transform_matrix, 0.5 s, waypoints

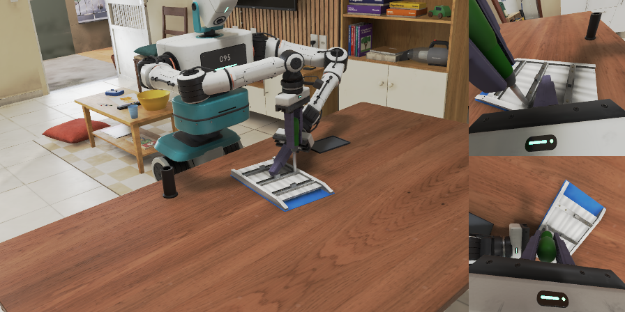R 491 -18 124, 0 0 -100, 21 -98 0, 35. L 450 -75 29, 19 -87 -46, -98 -21 -1, 0. Base. Camera 1553 -1097 722, -73 57 -39, 64 77 -7
right matrix: 0.977 0.214 0.004 0.491 0.214 -0.977 0.002 -0.018 0.005 -0.001 -1.000 0.124; gripper: 0.035
left matrix: 0.091 -0.977 0.193 0.450 -0.453 -0.213 -0.866 -0.075 0.887 -0.009 -0.462 0.029; gripper: 0.000
base: 0.000 0.000 0.000

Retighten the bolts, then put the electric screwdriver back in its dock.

right matrix: 0.978 0.208 0.012 0.491 0.208 -0.978 0.002 -0.018 0.012 0.001 -1.000 0.124; gripper: 0.000
left matrix: 0.097 -0.977 0.189 0.450 -0.461 -0.212 -0.861 -0.075 0.882 -0.003 -0.471 0.025
